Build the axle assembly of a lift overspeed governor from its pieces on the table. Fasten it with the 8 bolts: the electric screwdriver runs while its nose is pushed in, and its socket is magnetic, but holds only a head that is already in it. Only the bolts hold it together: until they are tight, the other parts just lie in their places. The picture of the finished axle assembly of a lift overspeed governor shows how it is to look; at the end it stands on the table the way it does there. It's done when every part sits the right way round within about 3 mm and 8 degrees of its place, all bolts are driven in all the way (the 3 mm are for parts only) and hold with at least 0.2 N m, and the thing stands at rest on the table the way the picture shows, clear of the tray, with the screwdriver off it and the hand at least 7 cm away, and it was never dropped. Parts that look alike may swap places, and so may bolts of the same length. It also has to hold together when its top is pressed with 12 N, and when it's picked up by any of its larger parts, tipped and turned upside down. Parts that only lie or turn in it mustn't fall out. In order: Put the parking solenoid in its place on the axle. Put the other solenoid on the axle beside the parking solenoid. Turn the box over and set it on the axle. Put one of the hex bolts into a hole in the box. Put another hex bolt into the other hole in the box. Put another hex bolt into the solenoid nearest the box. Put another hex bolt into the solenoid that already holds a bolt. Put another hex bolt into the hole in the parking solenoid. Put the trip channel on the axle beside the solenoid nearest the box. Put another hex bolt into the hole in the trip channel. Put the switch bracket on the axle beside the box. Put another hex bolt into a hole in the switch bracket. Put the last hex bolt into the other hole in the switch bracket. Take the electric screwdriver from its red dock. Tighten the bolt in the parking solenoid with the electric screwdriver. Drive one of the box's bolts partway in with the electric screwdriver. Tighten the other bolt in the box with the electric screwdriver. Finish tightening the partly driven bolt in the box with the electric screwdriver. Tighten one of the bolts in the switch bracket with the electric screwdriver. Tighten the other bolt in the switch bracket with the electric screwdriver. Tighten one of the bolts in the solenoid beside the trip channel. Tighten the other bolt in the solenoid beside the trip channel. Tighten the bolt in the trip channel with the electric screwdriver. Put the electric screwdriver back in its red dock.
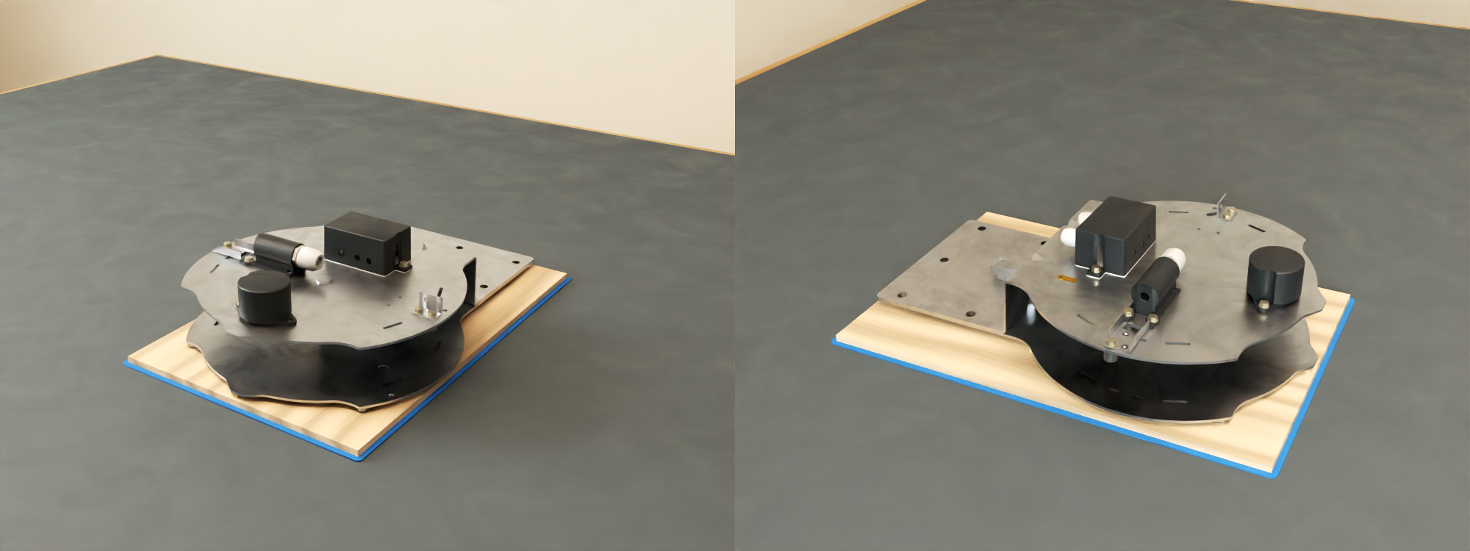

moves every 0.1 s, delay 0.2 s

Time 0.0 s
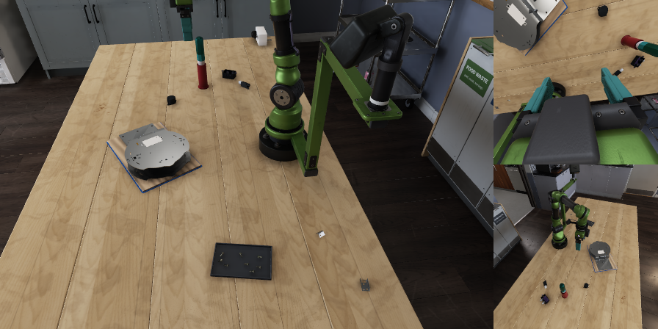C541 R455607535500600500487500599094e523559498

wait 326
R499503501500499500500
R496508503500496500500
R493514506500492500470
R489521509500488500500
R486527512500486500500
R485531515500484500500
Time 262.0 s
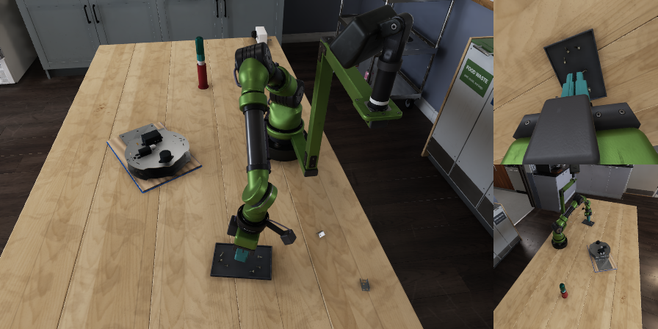C541 R498681376482598503523501597006e507585440

R482489534500505500500
R480488538500506500500
R479489539501506500500
R478491539501506500500
R477491539500507500500
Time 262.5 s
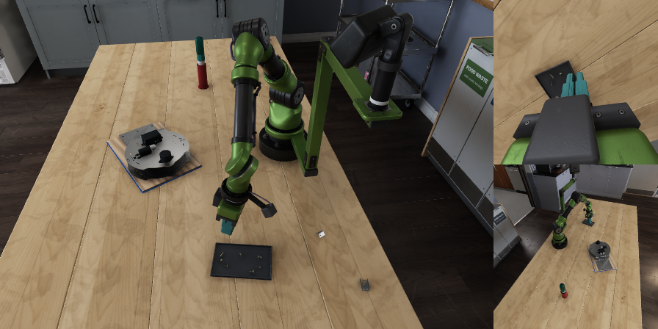C541 R487675396483598505533501594006e506575454

R476491539500507500500
R476491539501506500500
R477492540501506500500
R478493541500506500500e503490525
R478494541500506500500
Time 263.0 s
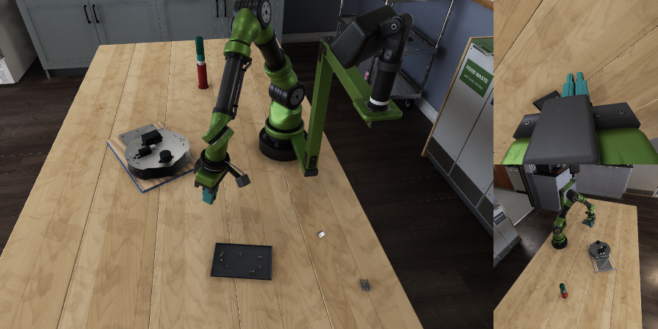C541 R475671415484598507543501590006e508567468

R478494542501506500500
R477495543501507500500
R477498541500507500500
R477499540500506500500
R478499541501506500500
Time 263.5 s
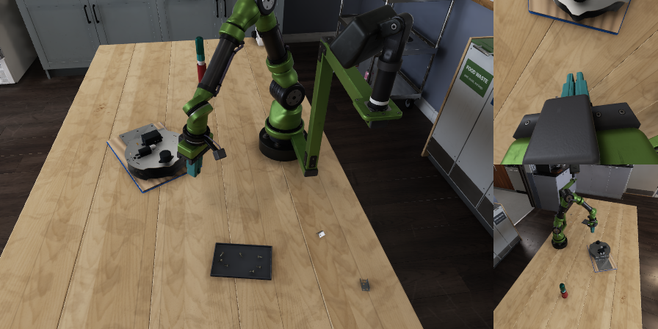C541 R462668438485598509554501584006e510563480

R478499541501506500500
R477500540500506500500
R477501539500506500500
R478501538501506500500
R481501533501506500500
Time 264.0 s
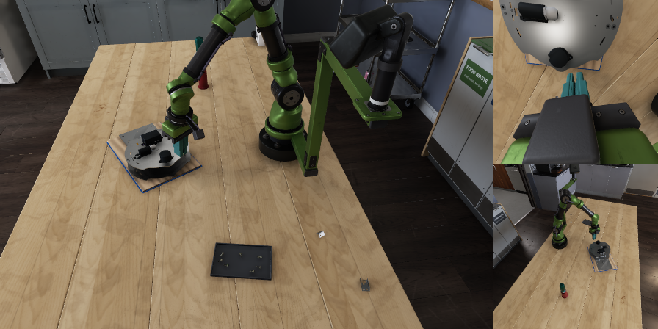C541 R449668463487598511564500576006e509563486

R485503526500505500500
R489505519500503500500
R493506513
R497505507500501501500
hold
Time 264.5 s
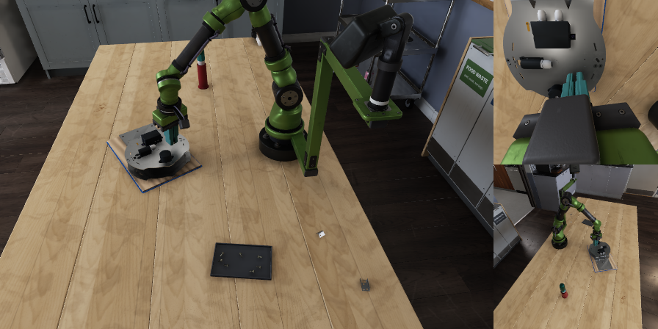C541 R442670474488598512569500572006e505564488

R500500500
hold
hold
R500500500
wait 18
R500502500
R500506500
R501509500
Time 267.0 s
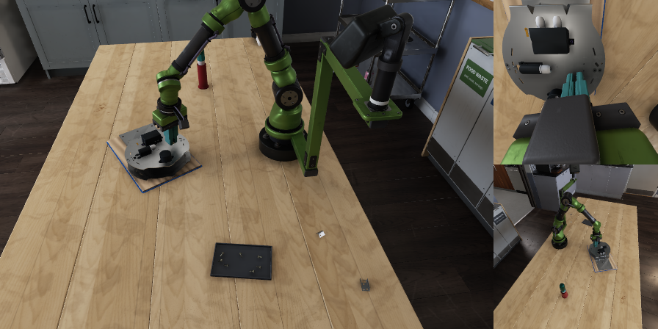C541 R442671474487598512570500572006e505564488

R501509501
R500507501
R500505500
R500503500500500500515
R500501500500500500505
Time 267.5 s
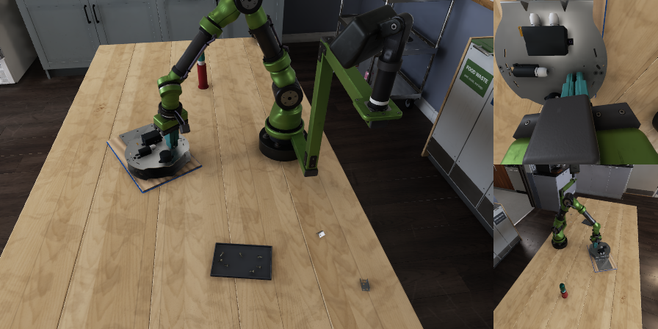C541 R442675475487598512569500572006e502565488

hold
hold
hold
hold
hold
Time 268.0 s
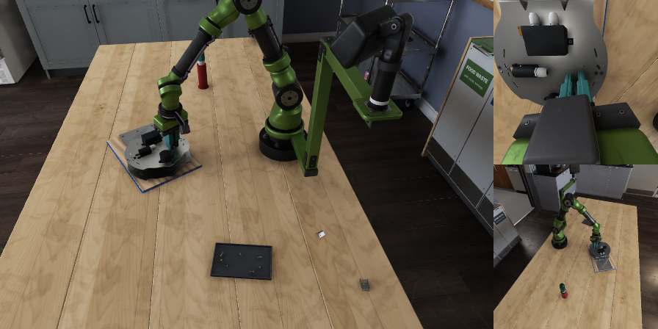C541 R442675475487598512569500572011e502565488

hold
R500500500501500500500
R500500500503500502500
R500499500504500504500
R500499500506500506500
R500498500508499508500
R501498500510499510500
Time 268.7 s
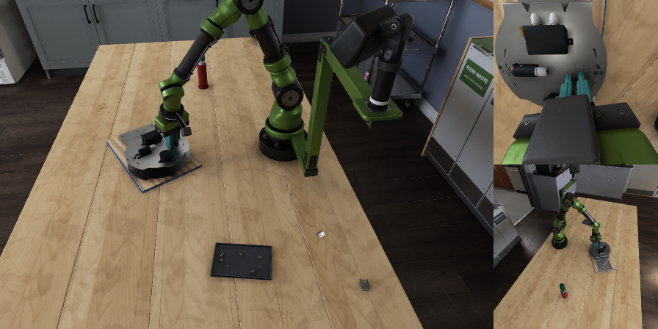C541 R442675475481597518569500572011e504565485

R500498500511500511500
R500498500511500512500
R500498500512500512500
R500498499512501512500
R500498499511501512500
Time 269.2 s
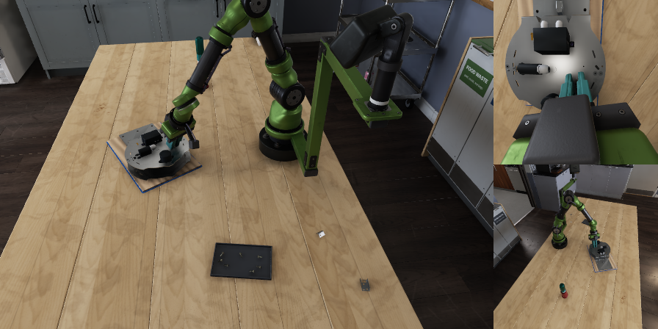C541 R442674475462585537569499573011e507565477

R500498500510500511500
R501499500509500510500
R501499500508500508500
R500499500507500506500
R500499500505500505500
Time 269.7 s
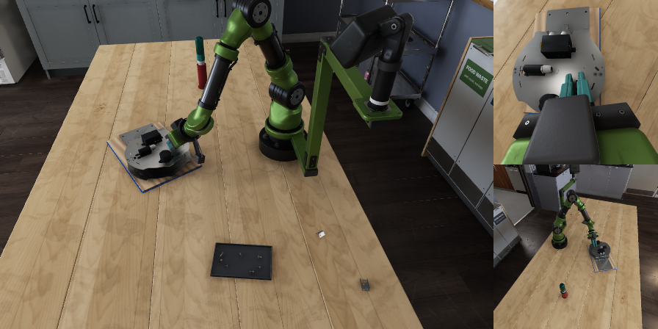C541 R443673474447568551569500572011e506568468

hold
R500500500501500501500
hold
hold
hold
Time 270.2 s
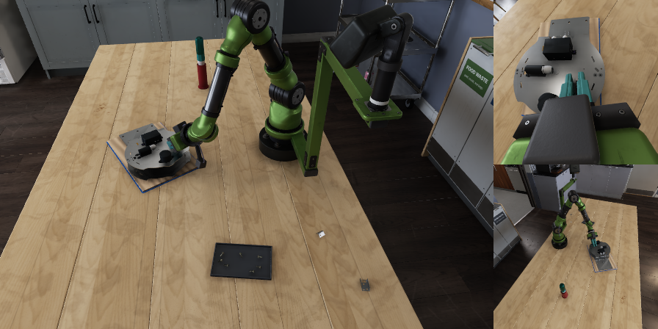C541 R443673474444562554569500572011e506569465

Re511501488
hold
hold
hold
hold
hold
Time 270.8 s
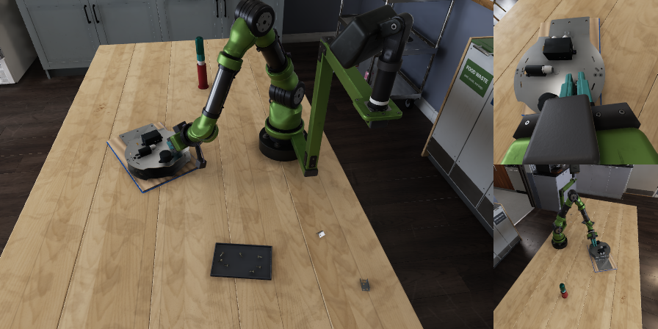C541 R443673474444562554569499572011e508569462

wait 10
R500500500502500502500
R501499499505500505500
R501499499508500508500
R500499499509500510500
R500499499510500511500
R501499499511500511500
